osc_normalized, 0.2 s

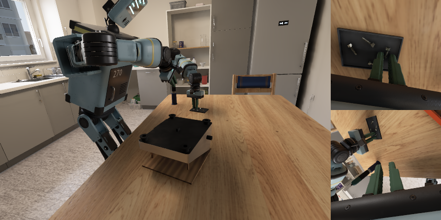R 442 -39 244, 12 63 -77, -24 -73 -64, 14. L 531 214 20, 0 0 -100, -92 39 0, 11. Base. Camera 652 -931 419, -27 90 -34, 96 27 -7

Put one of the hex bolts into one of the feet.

[0.006, 0.056, -0.013, 0.011, -0.074, 0.084, 0.75, 0.000, 0.000, 0.000, 0.000, 0.000, 0.000, 0.79, 0.000, 0.000, 0.000]
